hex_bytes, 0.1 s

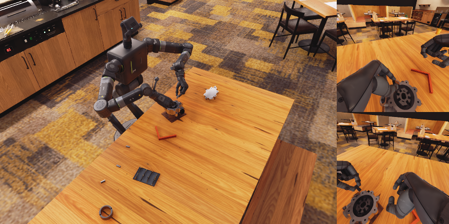R -17 1156 1351, 25 85 46, 86 3 -51, 11, tips 17 29 106, 18 66 108, 7 43 74, -10 40 66, -22 40 59. L 53 1181 1478, -40 80 -44, -77 -3 64, 0, tips 15 -36 124, 16 -57 126, 6 -45 65, -10 -42 58, -21 -41 52. Base. Camera 1383, -1 67 74, 100 2 0

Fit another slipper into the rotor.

7577BB7448187917B4E4380080080080080080080080080080080080080080080081E8398427F270C83DFFF800800800800800800800800800800800800800800800800800800
